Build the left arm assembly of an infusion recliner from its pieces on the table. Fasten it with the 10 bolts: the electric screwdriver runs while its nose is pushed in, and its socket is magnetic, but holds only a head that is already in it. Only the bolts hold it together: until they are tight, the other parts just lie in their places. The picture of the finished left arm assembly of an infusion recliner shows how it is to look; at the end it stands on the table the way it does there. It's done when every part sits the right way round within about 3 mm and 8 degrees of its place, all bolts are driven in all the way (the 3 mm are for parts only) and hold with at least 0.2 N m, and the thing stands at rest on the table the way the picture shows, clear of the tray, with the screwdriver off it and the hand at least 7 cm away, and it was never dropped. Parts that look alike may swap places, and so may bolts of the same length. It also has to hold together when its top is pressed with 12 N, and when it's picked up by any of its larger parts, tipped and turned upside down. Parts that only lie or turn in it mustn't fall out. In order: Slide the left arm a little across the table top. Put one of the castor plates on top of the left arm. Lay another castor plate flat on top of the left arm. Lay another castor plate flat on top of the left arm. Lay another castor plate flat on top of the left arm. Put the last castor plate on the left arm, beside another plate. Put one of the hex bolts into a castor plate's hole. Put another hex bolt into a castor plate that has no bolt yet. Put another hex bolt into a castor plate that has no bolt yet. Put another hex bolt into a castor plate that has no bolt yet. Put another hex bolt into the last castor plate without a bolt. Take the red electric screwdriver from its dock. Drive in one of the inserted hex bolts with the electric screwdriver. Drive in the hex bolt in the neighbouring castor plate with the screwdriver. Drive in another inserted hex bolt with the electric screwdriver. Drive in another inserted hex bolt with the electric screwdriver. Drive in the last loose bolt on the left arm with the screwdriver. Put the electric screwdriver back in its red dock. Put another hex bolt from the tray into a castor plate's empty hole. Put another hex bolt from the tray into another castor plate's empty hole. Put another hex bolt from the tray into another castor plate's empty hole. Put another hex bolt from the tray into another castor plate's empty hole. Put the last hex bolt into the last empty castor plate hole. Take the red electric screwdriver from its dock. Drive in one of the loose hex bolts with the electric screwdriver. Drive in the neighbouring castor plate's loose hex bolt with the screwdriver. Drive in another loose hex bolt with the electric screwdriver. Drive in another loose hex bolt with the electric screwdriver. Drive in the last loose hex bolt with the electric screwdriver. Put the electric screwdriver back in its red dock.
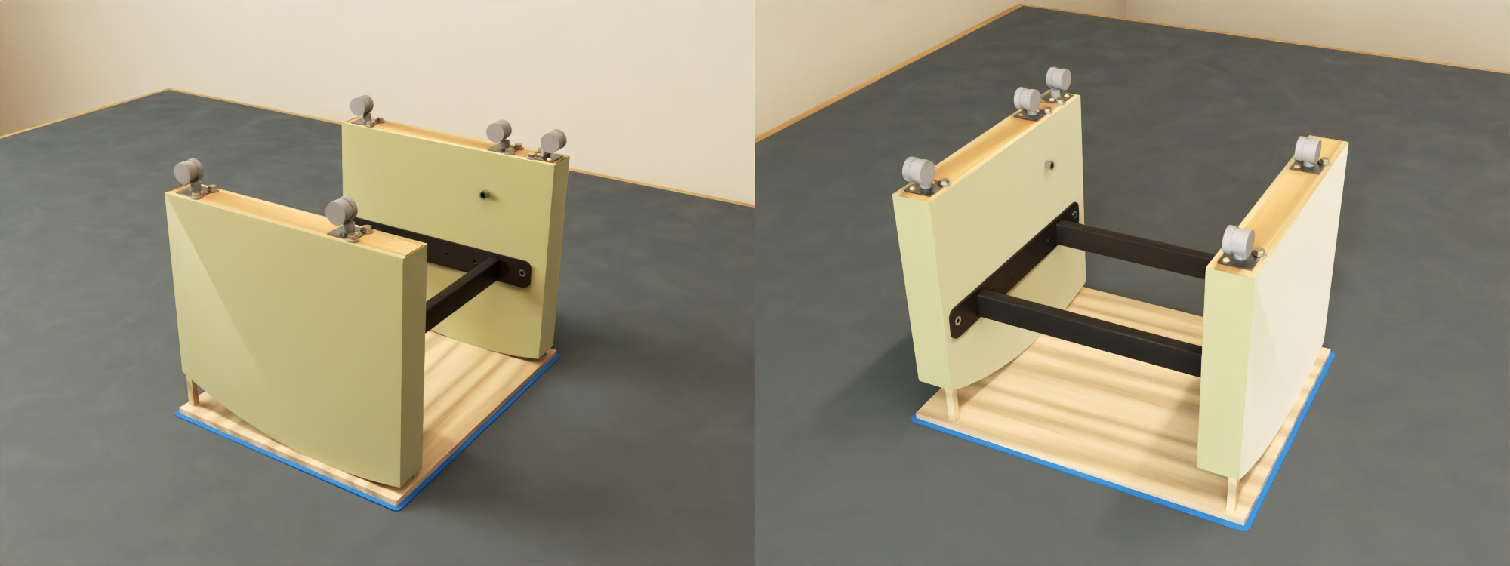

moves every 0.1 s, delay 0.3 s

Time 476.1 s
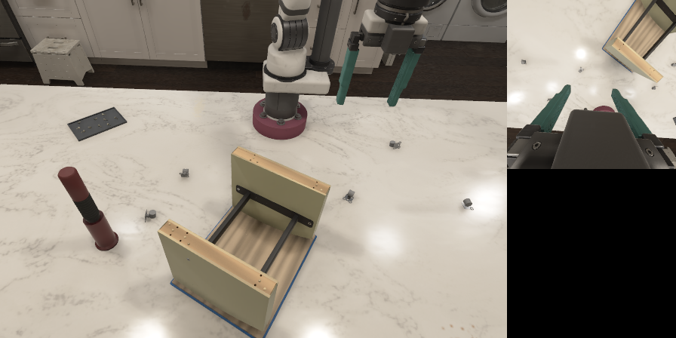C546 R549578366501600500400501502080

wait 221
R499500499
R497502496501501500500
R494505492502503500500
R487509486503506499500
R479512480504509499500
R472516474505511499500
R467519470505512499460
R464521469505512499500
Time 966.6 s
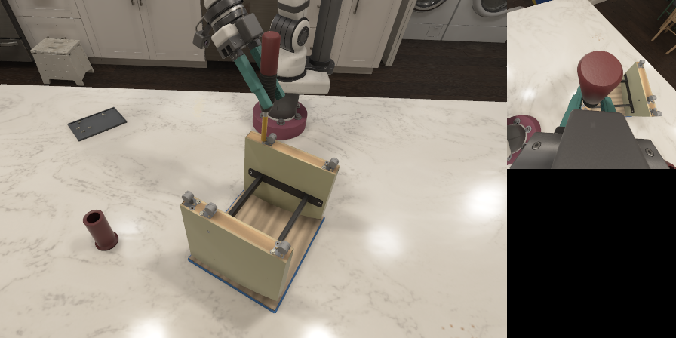C546 R509582369553574459439501421030

hold
hold
hold
hold
hold
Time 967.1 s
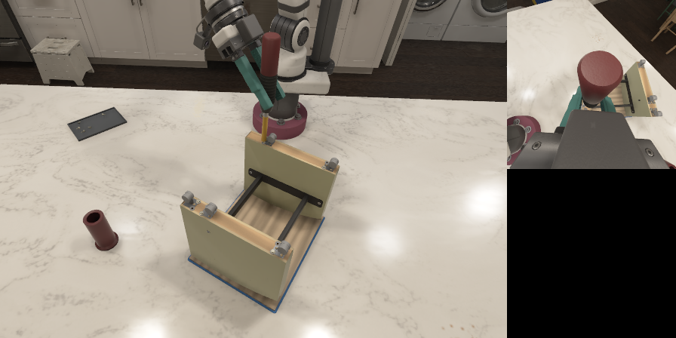C546 R510582369553574459439500421030

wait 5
R501501501
R501501502
R500502502
R499502501
R498502500
R498502499
hold
R500501498
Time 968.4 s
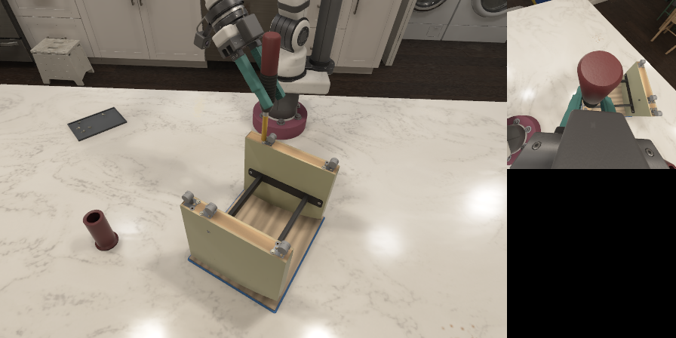C546 R510582369553574459439500421030

R501501498
R501502498
R502501499
R502501500
R502501500
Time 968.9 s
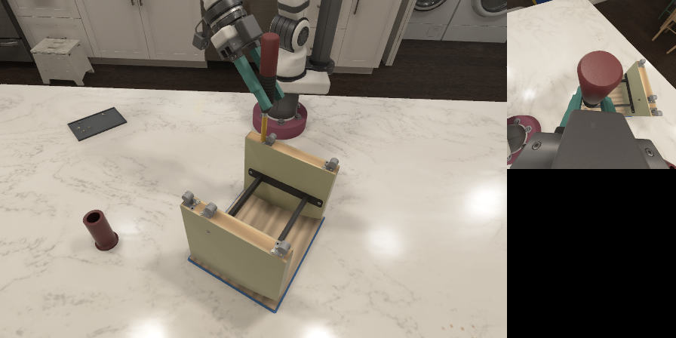C546 R509582369553574460439501421030

R502501501
hold
R501500501
R500500501
hold
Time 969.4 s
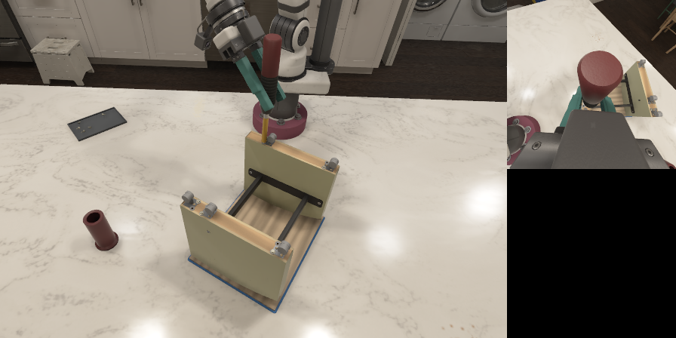C546 R510582369552575459439500421030

hold
hold
hold
hold
hold
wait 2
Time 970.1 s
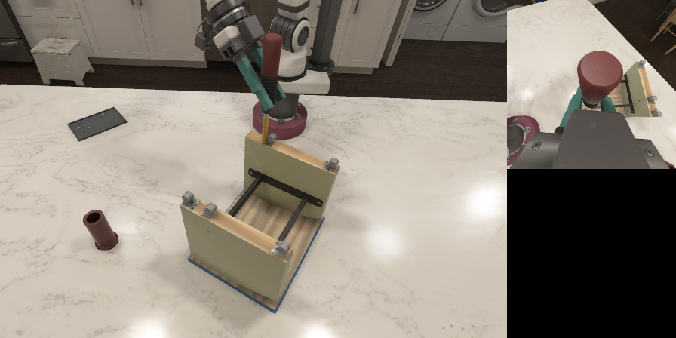C546 R510582369553574459439500421030

hold
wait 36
R500502500
R500503500
hold
R501503500
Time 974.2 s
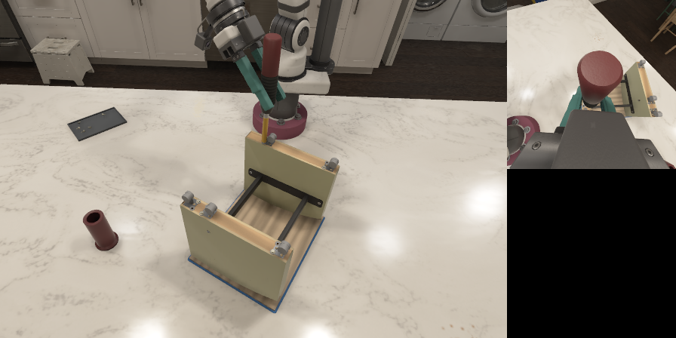C546 R510582369553574459439500421030

R500504500
R500504500
R500504500
hold
hold
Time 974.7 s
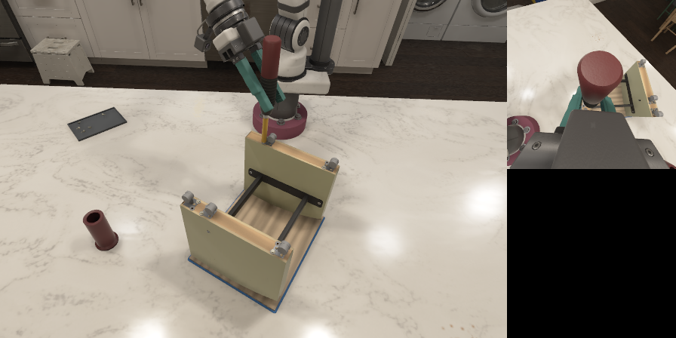C546 R510583369553574459439500421030

hold
hold
hold
R500504500
hold
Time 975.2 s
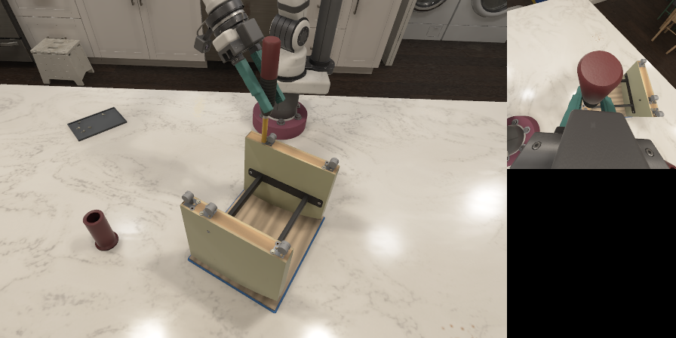C546 R510583369553574459439500421030

hold
hold
hold
hold
hold
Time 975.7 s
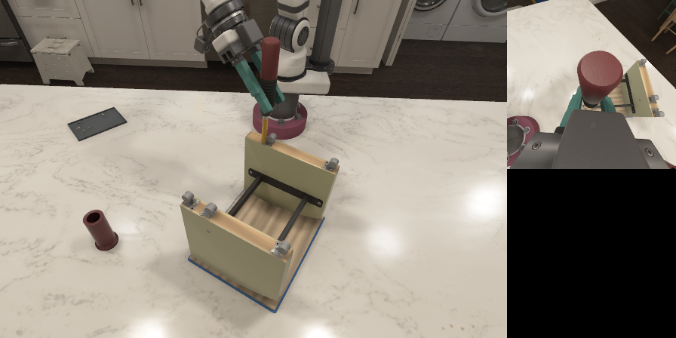C546 R510584369553574459439500421030

hold
hold
hold
hold
hold
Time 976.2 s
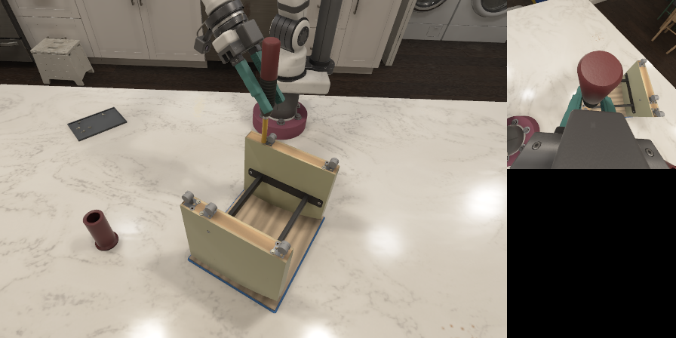C546 R510584369553574459439500421030

R500503500
hold
hold
hold
R499503500
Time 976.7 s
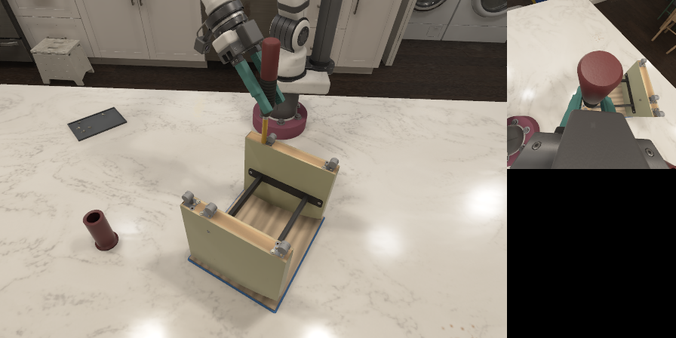C546 R510584369553574459439500421030

hold
hold
hold
hold
hold
